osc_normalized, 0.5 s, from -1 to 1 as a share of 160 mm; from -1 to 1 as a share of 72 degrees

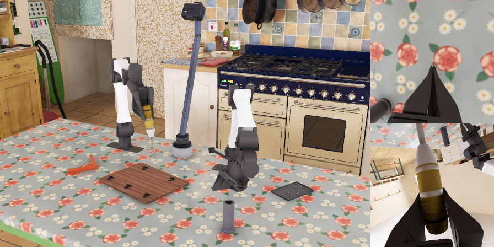R 332 36 1046, 55 76 -34, -79 61 8, 36. L 369 350 825, 24 -44 -87, -94 12 -32, 1. Camera 1764 1012 1600, -83 -47 -32, -49 87 -1

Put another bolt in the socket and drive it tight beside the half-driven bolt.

[0.000, 0.000, 0.000, 0.000, 0.000, 0.000, 0.30, 0.077, -0.661, 0.012, -0.184, 0.073, -0.055, 1.00]
